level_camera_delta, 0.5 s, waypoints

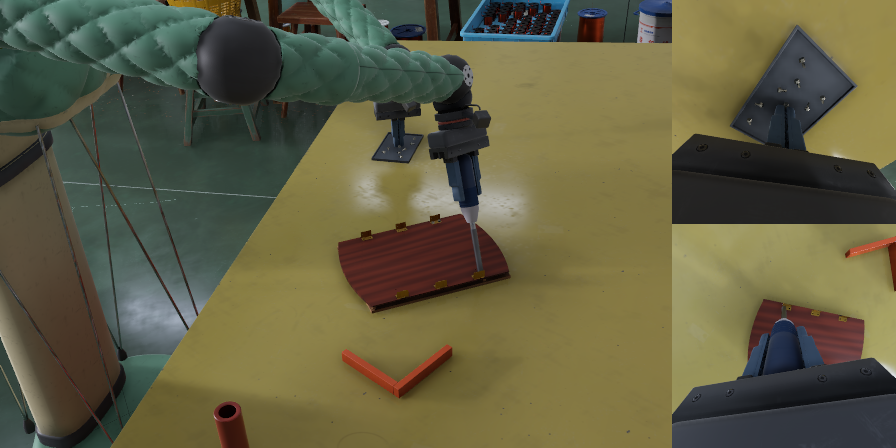R 178 731 1225, 11 92 -37, -76 -16 -62, 36. L 80 879 1748, -1 100 0, -100 -1 -9, 2. Camera 1655, -5 54 84, 100 9 0

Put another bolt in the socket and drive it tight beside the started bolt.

R497485511501500501464 L500485493495500501498
